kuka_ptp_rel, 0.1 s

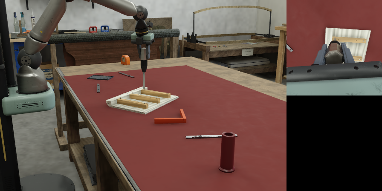R joints 22 28 7 86 8 61 -62, 604 -126 210, 14 14 -98, 68 -73 -1, 33. Torso joints 429. Base. Camera -24 -1748 496, 34 90 -28, 93 -36 -2

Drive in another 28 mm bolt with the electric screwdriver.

PTP_REL {A1 0.00, A2 0.04, A3 0.00, A4 0.09, A5 0.00, A6 -0.13, A7 -0.02}
GRIP(1.5)
